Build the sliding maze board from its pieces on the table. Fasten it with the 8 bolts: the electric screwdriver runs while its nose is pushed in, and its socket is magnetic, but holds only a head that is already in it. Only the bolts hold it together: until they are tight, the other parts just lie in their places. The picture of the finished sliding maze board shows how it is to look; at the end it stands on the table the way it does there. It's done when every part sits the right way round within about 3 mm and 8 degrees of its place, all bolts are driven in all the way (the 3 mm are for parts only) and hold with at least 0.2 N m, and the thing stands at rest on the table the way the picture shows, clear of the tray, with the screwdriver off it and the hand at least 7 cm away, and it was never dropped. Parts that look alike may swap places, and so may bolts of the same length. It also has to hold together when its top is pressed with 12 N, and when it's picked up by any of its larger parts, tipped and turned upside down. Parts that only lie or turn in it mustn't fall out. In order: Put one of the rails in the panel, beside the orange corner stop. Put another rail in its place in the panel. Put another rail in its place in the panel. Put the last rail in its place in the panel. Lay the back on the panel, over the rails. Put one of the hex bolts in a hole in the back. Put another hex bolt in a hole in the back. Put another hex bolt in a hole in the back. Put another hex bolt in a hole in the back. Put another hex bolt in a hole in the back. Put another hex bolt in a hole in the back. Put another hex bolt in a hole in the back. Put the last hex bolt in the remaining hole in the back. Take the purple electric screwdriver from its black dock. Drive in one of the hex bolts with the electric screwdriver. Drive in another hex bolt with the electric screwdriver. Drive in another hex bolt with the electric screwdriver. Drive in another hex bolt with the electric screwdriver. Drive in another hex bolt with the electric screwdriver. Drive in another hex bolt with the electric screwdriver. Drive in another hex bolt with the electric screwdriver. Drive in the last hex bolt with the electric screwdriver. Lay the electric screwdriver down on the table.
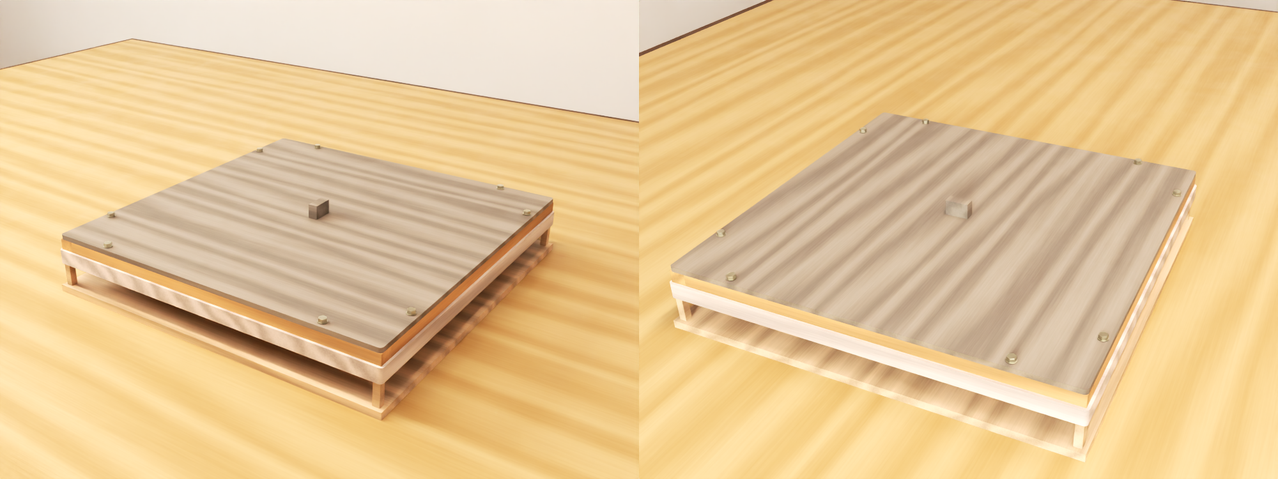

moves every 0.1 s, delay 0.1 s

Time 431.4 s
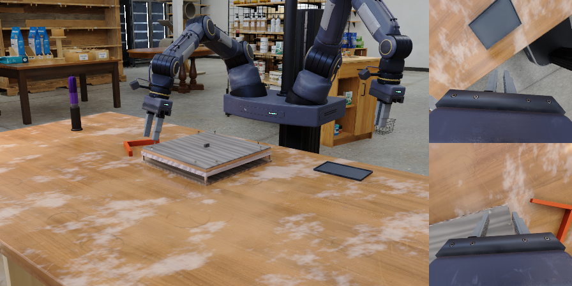C516 R445590575477595480442503581056e482501657 L624578558493600506481493598013e605467609

R472495543491495505500
R473495542491495506500
R471495543490495506500
R469495545490495507500
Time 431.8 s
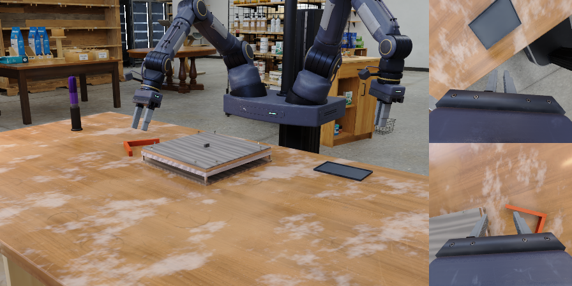C516 R432588593471589465436509576056e475487673 L624578558493600506481493598013e605467609

R469495545489495507500
R469494544489495508500
R470493543489495508500
R472493543488495508500
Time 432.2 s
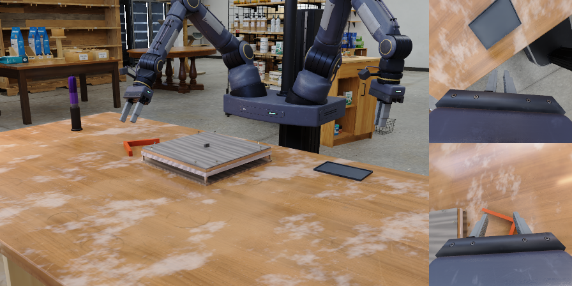C516 R418585612465579449429513569056e467483691 L624578558493600506481493598013e605467609

R471495545488495509500
R471495545488495509500e475513559
R472494544488495509500
R472493543488496510500
